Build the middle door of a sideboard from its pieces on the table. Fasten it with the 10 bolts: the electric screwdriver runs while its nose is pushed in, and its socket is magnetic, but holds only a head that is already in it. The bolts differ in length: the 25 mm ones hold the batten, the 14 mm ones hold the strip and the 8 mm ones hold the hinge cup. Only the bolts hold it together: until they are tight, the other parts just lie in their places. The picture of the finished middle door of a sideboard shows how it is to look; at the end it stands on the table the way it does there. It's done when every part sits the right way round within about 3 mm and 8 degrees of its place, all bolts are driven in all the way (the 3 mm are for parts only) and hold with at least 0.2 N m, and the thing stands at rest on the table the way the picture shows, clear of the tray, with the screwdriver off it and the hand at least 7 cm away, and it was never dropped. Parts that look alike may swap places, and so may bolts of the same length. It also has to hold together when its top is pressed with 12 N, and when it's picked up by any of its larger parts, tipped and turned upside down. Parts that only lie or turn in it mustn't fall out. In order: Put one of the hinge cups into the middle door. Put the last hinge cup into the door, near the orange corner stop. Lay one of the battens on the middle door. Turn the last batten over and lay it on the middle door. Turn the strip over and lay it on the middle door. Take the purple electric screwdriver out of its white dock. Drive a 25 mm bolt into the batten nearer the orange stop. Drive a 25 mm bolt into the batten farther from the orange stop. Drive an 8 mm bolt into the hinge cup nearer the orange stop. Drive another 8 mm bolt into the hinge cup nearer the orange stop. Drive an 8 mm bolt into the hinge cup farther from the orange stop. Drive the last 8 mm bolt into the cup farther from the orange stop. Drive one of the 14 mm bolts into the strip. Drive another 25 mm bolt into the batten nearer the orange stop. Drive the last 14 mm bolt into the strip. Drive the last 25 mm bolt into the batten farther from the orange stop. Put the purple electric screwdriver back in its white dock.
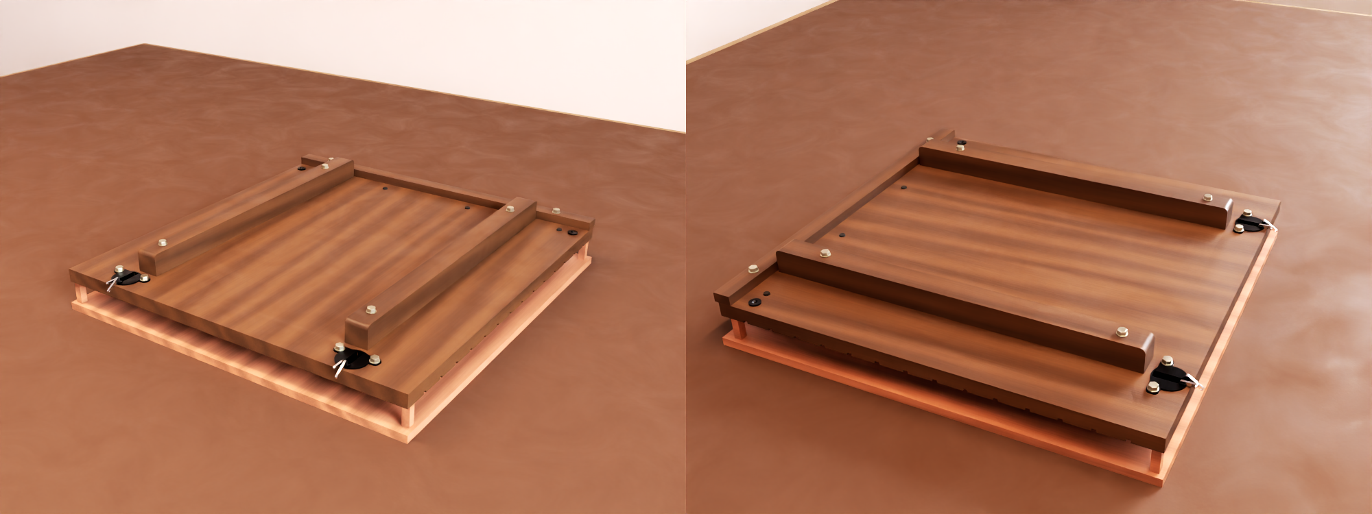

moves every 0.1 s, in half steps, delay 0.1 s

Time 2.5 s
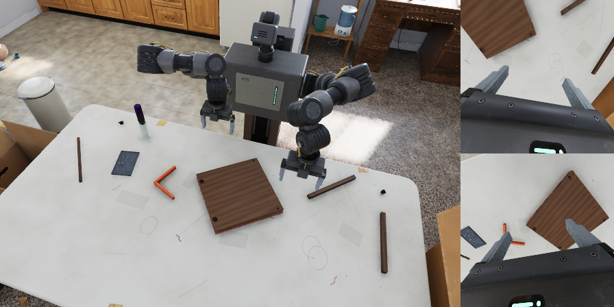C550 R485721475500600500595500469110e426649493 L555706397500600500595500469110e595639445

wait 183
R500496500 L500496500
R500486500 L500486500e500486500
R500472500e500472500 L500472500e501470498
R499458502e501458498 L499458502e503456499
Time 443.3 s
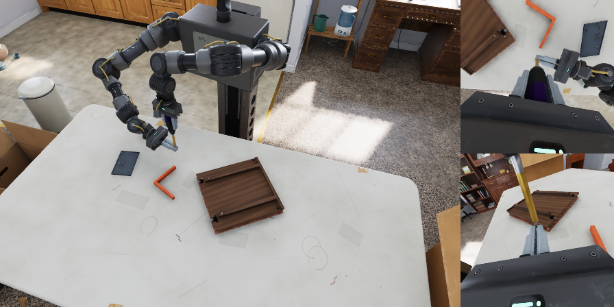C550 R438757479586524456454501411002e351707560 L436720479500600500411500546033e493633466

R500500500500500500500
hold
hold
hold
hold
R502498501
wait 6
L502500501
L504502502
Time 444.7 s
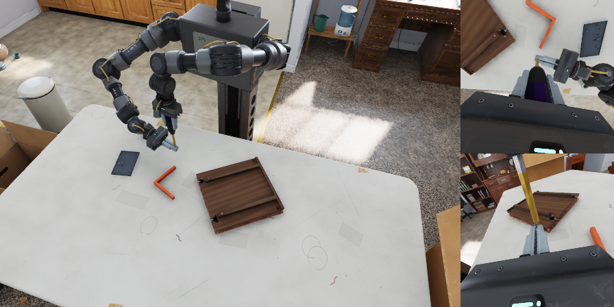C550 R438757479586524456454500411002e351708560 L436720478500600500411500546033e493633466

L506502501
L508502502
L505506502
L504508502e500500500
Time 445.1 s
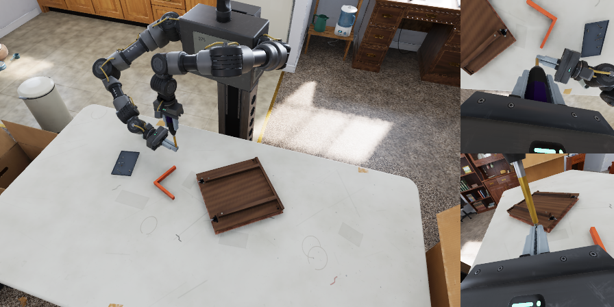C550 R438757479586524456454500411002e351708560 L437721479500600500411500546033e494634466

L502510501
R499500502498500499500 L502510501
R502496501496500494500 L502510501
R503496499492500488500 L502510501
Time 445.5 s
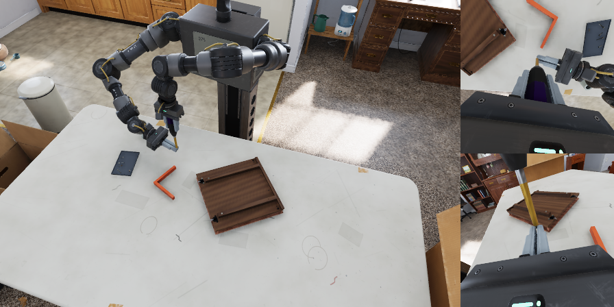C550 R438758479586524456454500411003e351708560 L437724479500600500411500546033e494634465

R503494499489500480500 L502508501
R503494499487500476500 L502510501
R503494499488500479500
R503494499492500483500 L500506500
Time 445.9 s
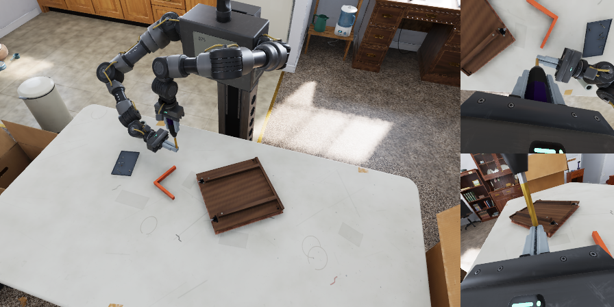C550 R438758479589510455454500411002e354714562 L437725479500600500411501546033e494635465

R503494499495500491500 L499504502
hold
R500496500498500499506
R502496501499500497500
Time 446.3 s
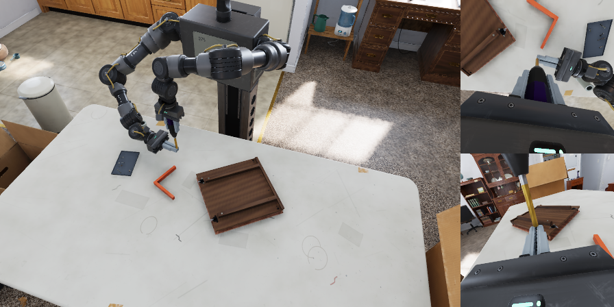C550 R438758479589504454454500411003e355717563 L437725479501600500411501546033e493635465

L502502501
L502498501
L502494501
L502494501
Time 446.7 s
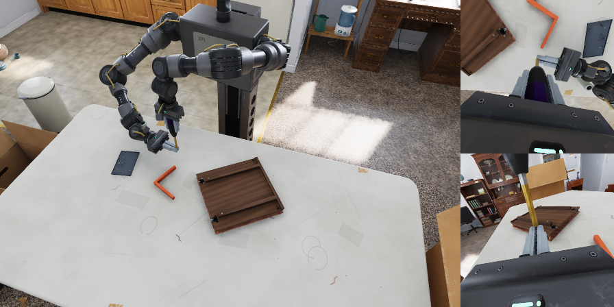C550 R438757479589503454454500411003e356718563 L437724479500600500411501546033e494635465

hold
L500498500
hold
hold
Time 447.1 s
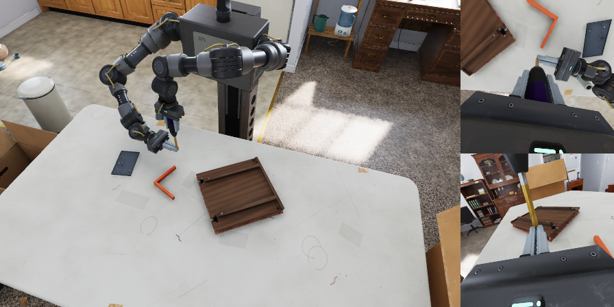C550 R438757479589503454454500411002e355718563 L437724479500600500411500546033e494635465

hold
hold
hold
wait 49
R500500500500500500514
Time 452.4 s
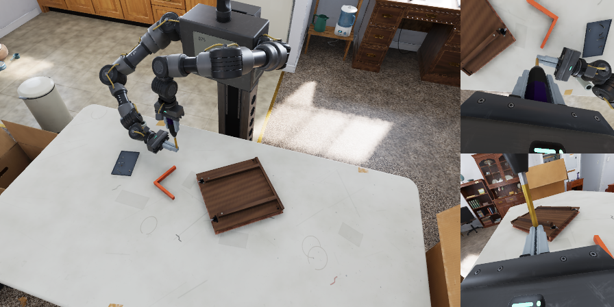C550 R438757479589503454454500411002e356718563 L437724479500600500411500546033e494635465

R500500500500500500512
hold
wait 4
R499498502
R497500503
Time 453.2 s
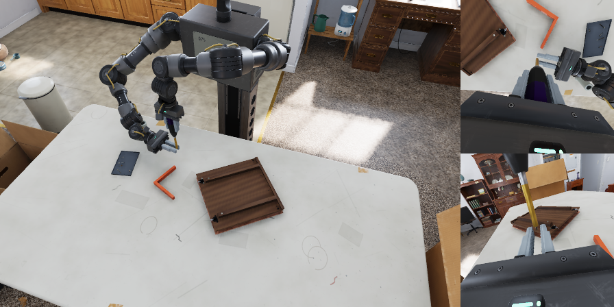C550 R438757479589503454454500411014e356718563 L437724479500600500411500546033e494635465

R487500505503500503500 L502496501
R474504508506500505496 L501494498
R455510506516502514500 L502494486
R439520503529502524500 L503498469
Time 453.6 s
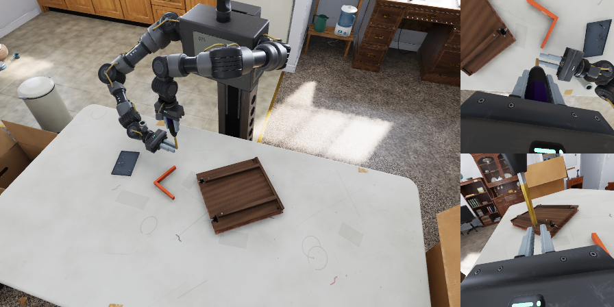C550 R435758480589506454454501411014e354716564 L437724479500600500411500546033e494635465

R420530492546506539497 L506502443
R408540484562510552497 L507506422
R403544482566516559500 L509510407
R404544485562520561497 L514512403
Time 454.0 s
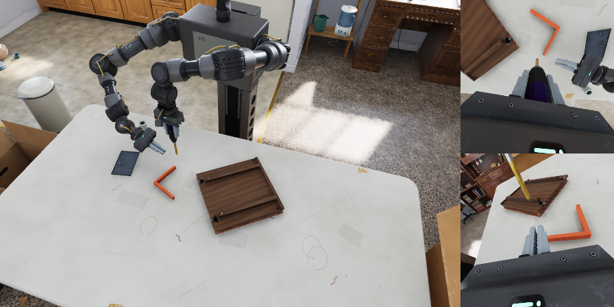C550 R419764479581541458448516416004e348701562 L438724468500600500411500546033e496636463

R400542487559522562500 L518514403
R398538486557526563500e539420401 L524516405
R398536486552528564500 L530520406
R400534487548530564500 L536520407
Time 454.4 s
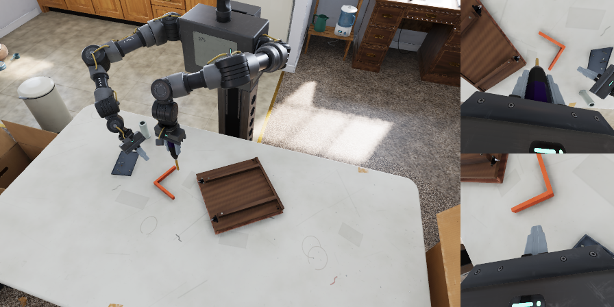C550 R399773476547584475427521435000e351683546 L442728448501600500411500546033e500639459

R417532489540526558500 L543518412
R436528491529520546500 L548516419
R460522495517514530500 L556516426
R480516500509508515500 L562516432
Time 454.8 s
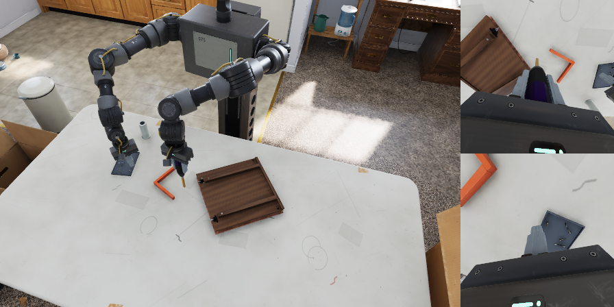C550 R381779473508600497411505454000e365678527 L450733429500600500411500546033e504644455

R495510502504502506500 L570516439
L573518446
L579518453
L583520459e563520474
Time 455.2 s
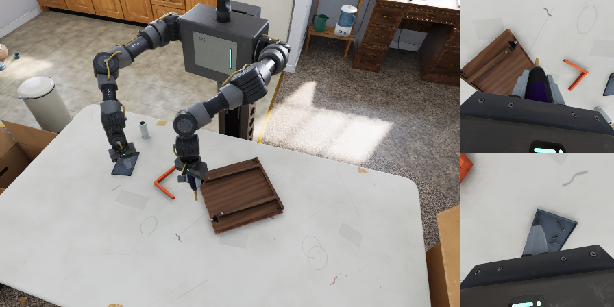C550 R378781473501600500410501457000e369679524 L464737416500600500411500546033e513647450

L574520468
R500500500 L561520477
R500500500 L540514485
L521510492
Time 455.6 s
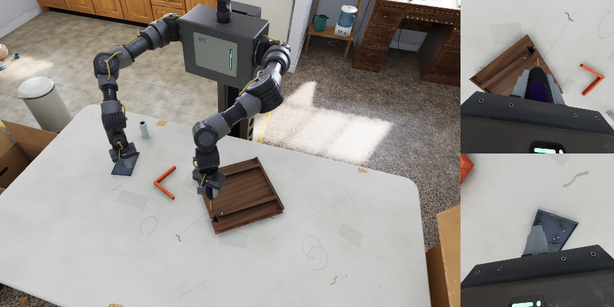C550 R378782473501600500410501457000e369679524 L480742408500600500411500546033e525650445

L507504499
L502500501
hold
hold
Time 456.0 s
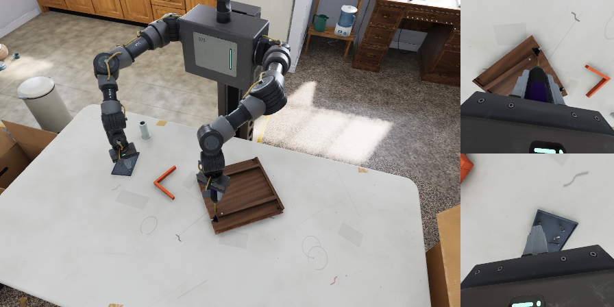C550 R378782473501600500410501457000e369679524 L483744407500600500411500546033e527651445

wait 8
L500498500
L499500497
L498502495
L498502495
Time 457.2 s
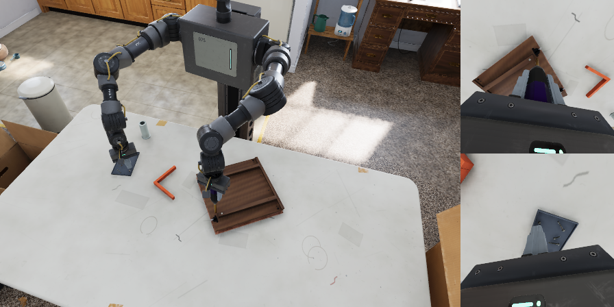C550 R378782473501600500410501457000e369679524 L482744407500600500411500546033e527652445

L498504495
L498504495
L499506497
L500506500
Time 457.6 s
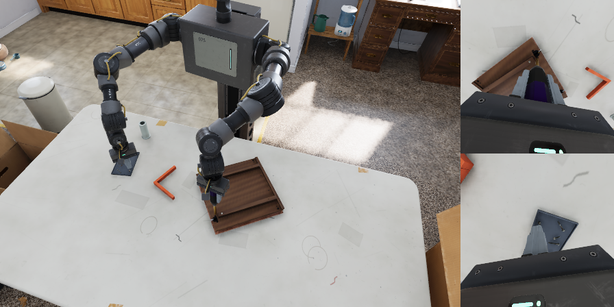C550 R378782473501600500410501457000e369679524 L482745406500600500411500546033e526653445

L500508500
L500506500
L500506500
L500506500
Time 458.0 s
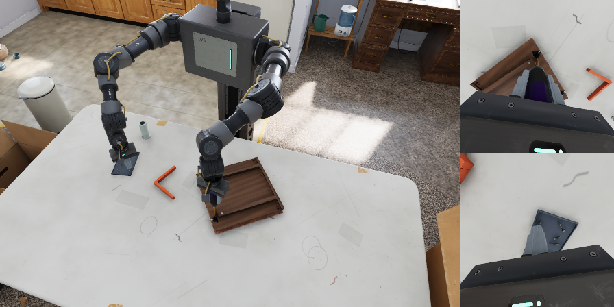C550 R378782473501600500410501457000e369679524 L482747405500600500411500546033e525654445

L500506500
L501506503
L500498500
L500496500
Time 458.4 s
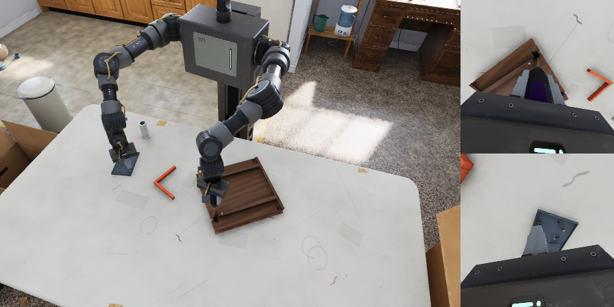C550 R378782473501600500410501457000e369679524 L482749406500600500411500546033e525655444

L500498500
hold
hold
hold
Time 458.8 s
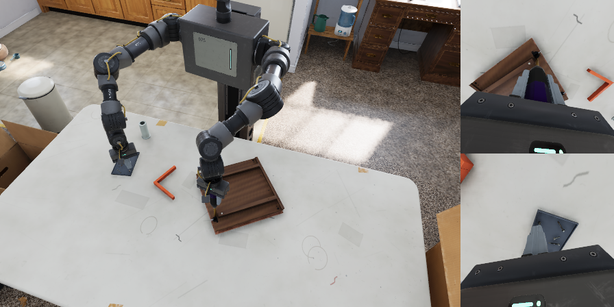C550 R378782473501600500410501457000e369679524 L482749405500600500411500546033e525655444

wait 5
L502502501
L502508501
L500512500
L500510500
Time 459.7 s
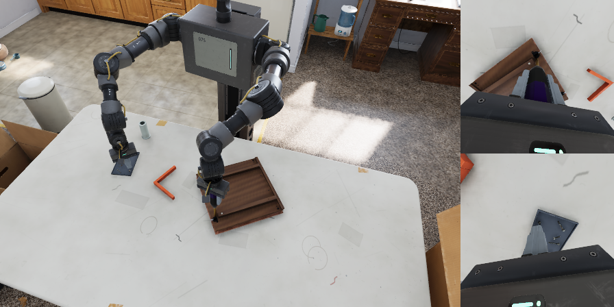C550 R378782473501600500410501457000e369679524 L482749405500600500411500546033e525656444

hold
hold
hold
hold
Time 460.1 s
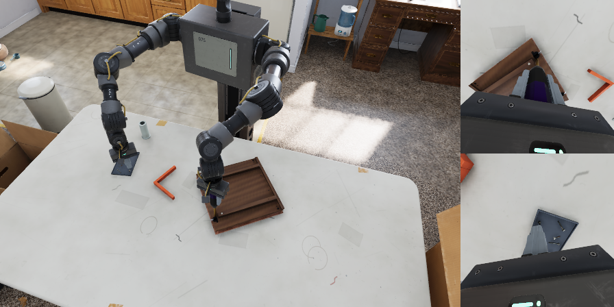C550 R378782473501600500410501457000e369679524 L482749405500600500411500546033e525656444

hold
L502508501
L502510501
hold
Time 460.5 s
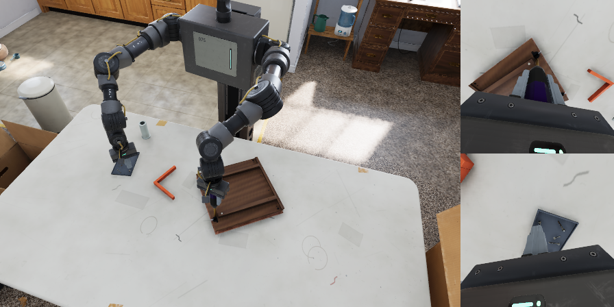C550 R378782473501600500410501457000e369679524 L482749405500600500411500546033e525656444

hold
L500508500
R500504500500498500500 L500510500
R500506500500496500500
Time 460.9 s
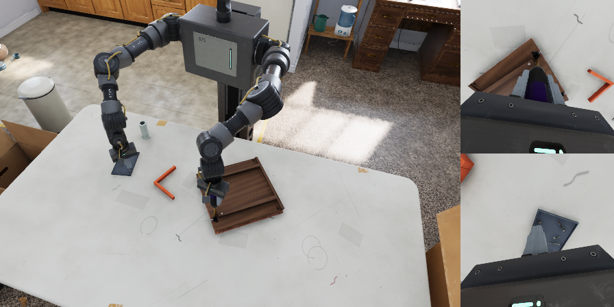C550 R378782473501600500410501457000e369679524 L482750405500600500411500546033e525656444

R498510499500496500500
R498510499500494500500
R498510499500494500500 L502510501
R498510499499496502500
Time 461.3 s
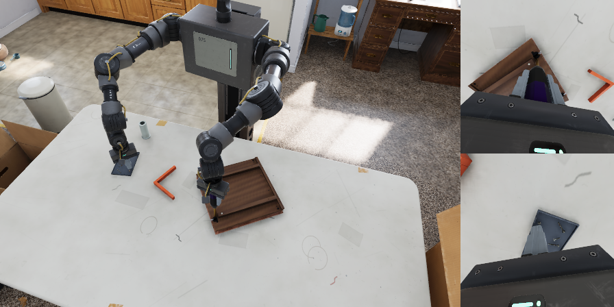C550 R378783473501600500411501454000e369680524 L482750405500600500411500546033e525657444

R498510499499496502500
R501508498 L500510500
R499506497
R498506499
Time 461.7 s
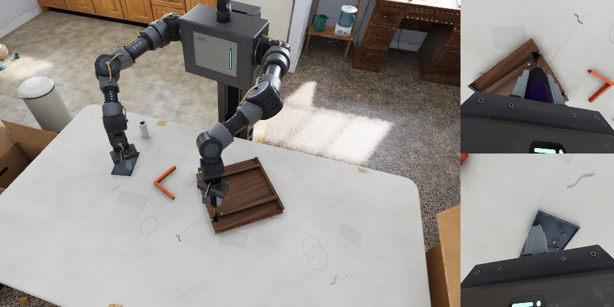C550 R378785473500600500413500452000e370681524 L482750405500600500411500546033e525657444

hold
R500504500 L502510501
R501504498
R501506498
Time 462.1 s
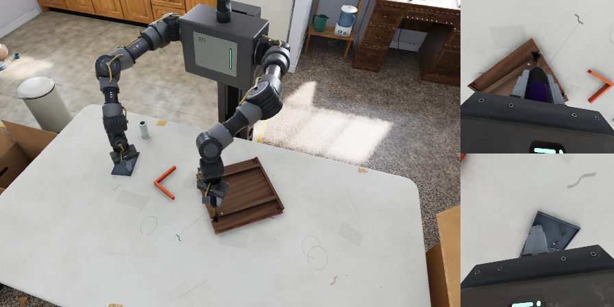C550 R378786473500600500412500452000e370682523 L482750406500600500411501545033e525657444

hold
R500504500 L500512500
R500500500
hold
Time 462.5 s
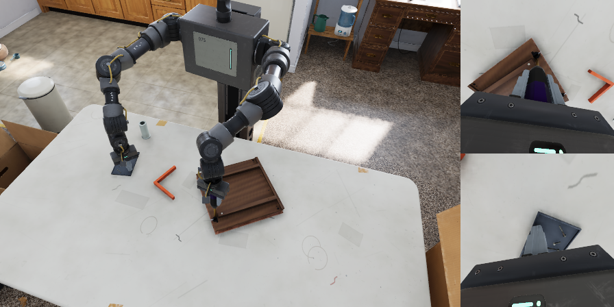C550 R378786473500600500412500452000e370682523 L482750406500600500411500546033e525657444

R499502497
R499502497
hold
hold
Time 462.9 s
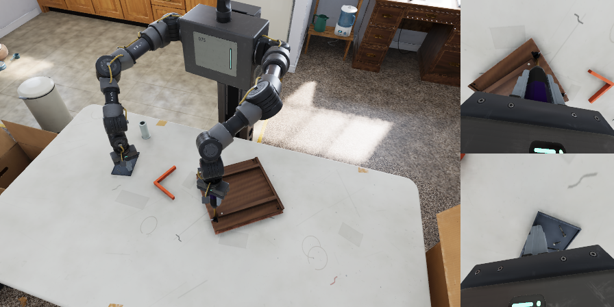C550 R378786473500600500412500452000e370682523 L482750406500600500411501546033e524657444

hold
hold
hold
hold
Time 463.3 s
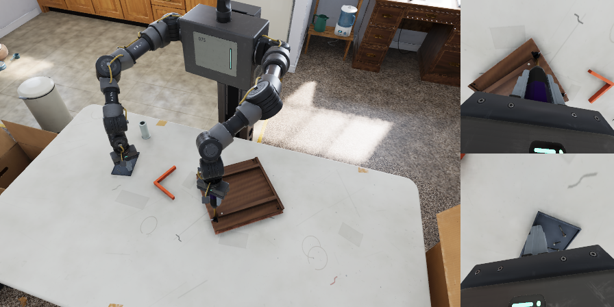C550 R378786473500600500412500452000e370682523 L482750406500600499411501546033e524657444

hold
R499502497
R497502497
R495502496
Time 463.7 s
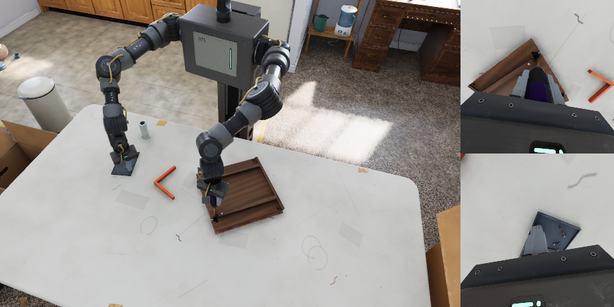C550 R377786473500600500412500452000e370682523 L482750406500600499411501546033e524657444

R494502495
R492504494
R491504496
R491504496
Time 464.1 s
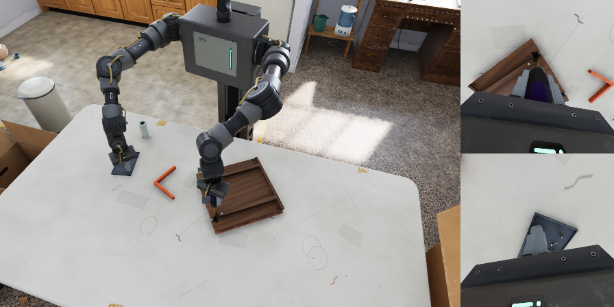C550 R376786472500600500413500452000e371682523 L482750406500600499411501546033e524657444

R490502493
R492502494
R494504495
R495504496
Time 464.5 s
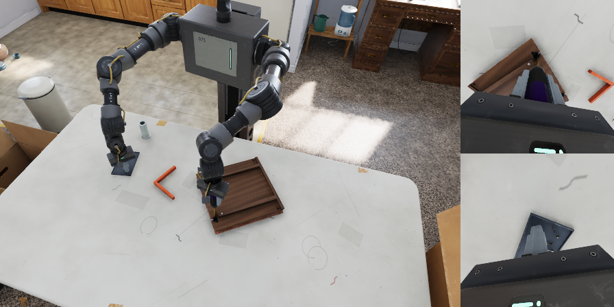C550 R374786471500600500412500452000e371683523 L482750406500600500411501546033e524657444

R495502496
hold
R499500497500502500500
R501494498500506500500
